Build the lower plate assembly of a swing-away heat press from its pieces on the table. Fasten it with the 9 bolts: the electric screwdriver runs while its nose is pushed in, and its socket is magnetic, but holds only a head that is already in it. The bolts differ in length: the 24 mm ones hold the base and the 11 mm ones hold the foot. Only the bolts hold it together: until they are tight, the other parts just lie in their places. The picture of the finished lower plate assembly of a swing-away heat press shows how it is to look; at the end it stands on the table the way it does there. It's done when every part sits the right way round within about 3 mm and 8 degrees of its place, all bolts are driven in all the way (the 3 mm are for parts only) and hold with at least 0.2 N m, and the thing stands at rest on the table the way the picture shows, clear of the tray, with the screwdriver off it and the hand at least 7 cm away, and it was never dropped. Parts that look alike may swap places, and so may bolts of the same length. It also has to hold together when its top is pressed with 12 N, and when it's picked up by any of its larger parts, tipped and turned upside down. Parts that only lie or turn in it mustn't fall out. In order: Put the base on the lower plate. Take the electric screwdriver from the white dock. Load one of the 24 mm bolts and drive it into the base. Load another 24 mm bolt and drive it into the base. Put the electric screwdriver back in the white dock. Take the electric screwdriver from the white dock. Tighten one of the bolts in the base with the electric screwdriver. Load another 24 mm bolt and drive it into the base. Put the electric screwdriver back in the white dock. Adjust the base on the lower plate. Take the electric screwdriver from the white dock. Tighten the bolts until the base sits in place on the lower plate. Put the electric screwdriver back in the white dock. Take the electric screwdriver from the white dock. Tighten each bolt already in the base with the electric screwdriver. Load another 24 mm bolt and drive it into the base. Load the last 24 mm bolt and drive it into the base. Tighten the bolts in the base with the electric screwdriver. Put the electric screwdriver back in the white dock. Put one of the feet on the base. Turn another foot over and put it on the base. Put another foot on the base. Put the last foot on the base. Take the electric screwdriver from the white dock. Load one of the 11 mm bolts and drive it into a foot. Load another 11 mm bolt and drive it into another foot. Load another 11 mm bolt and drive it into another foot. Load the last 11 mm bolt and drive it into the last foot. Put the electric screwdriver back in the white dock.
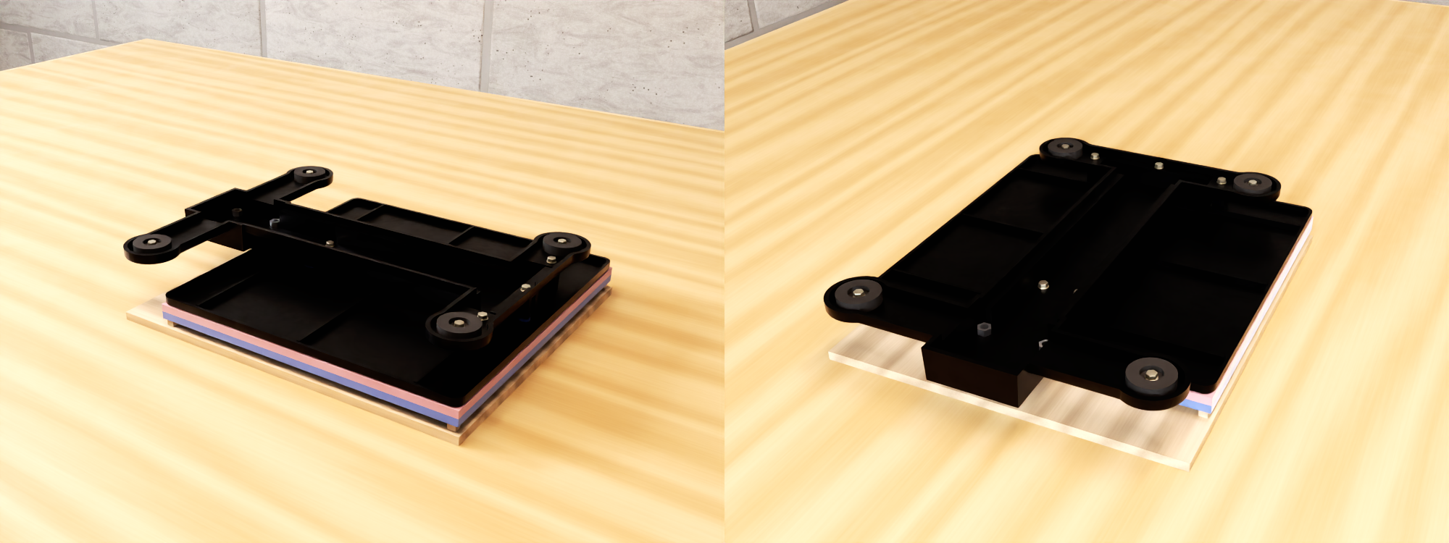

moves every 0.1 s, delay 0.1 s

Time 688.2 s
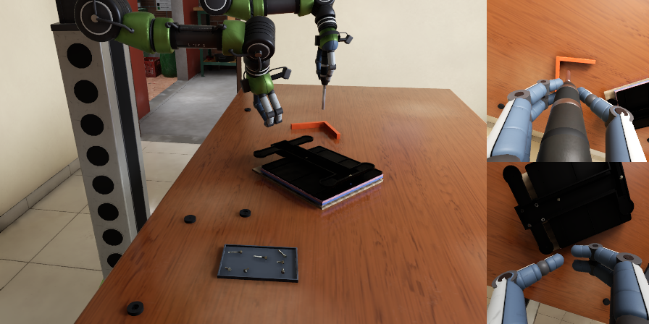C525 R513589500524597499534491406010t500486630i512513631m488513631e420520487 L565579586501600502518501402020t500520644i512484646m488483646e475518598

hold
hold
hold
hold
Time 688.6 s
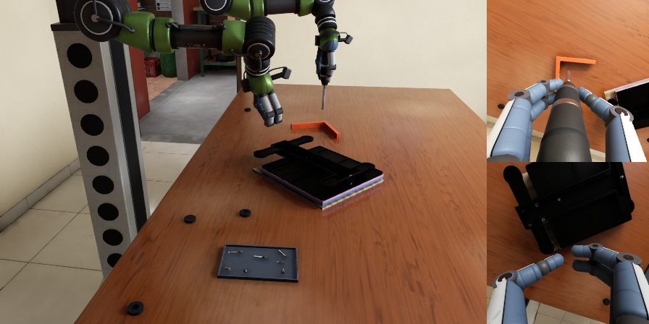C525 R513589500524597499534491406010t500486630i512513631m488513631e420520487 L565579586501600501518501402020t500520644i512484646m488483646e475518598

hold
hold
hold
hold
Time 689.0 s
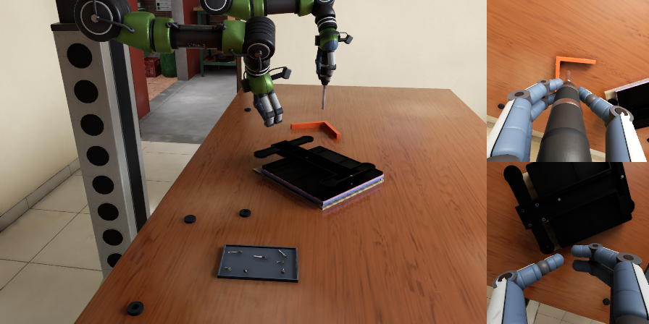C525 R513589500524597499534491406010t500486630i512513631m488513631e420520487 L565579586501600501518501402020t500520644i512484646m488483646e475518598

hold
hold
hold
hold
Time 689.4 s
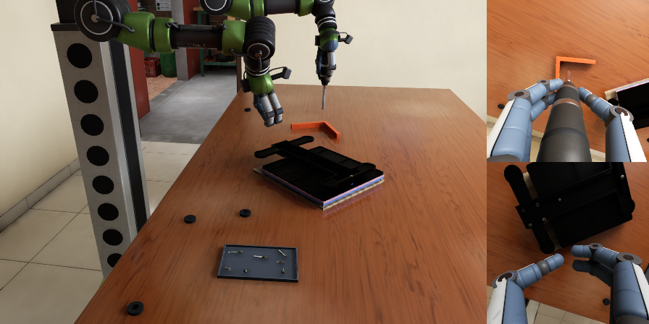C525 R513589500524597499534491406010t500486630i512513631m488513631e420520487 L565579586501600502518501402020t500520644i512484646m488483646e475518598

hold
hold
R499499500 L498498501
R499496500 L497497505500498499500
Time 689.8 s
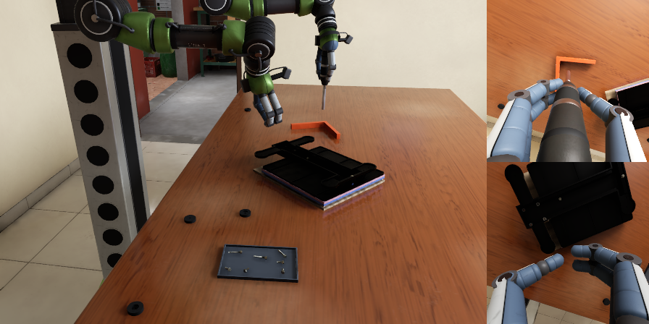C525 R513589500524597499534491406010t500486630i512513631m488513631e420520487 L565579586501600501518501402020t500520644i512484646m488483646e475518598

R499494500t500501500 L494496511500496499500
R500491499500500501500 L490495521501493498500
R502493498499500503500 L486494532501489498500
R507498496499501507500t500501499i500499499m500499499 L481492544501485498500
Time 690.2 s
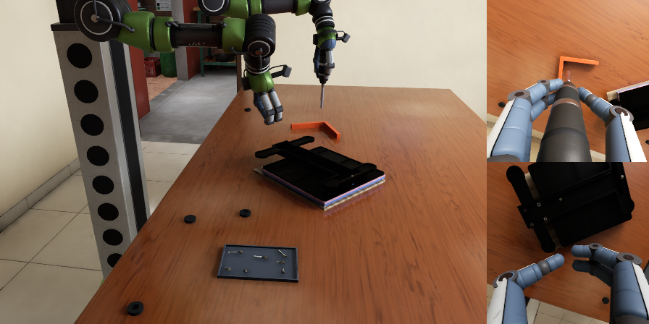C525 R514587500523597499534491406009t500487630i512513631m488513631e421520487 L562578591502600502524501403020t500520644i512484646m488483646e471519599

R510507494498501511500t500501499 L478490554501482497500
R514517493498502514500i500499500m500499500 L475489560501479497500
R514523492498501515500 L474488563501478498500
R511522493498501513500 L473488565501476498500
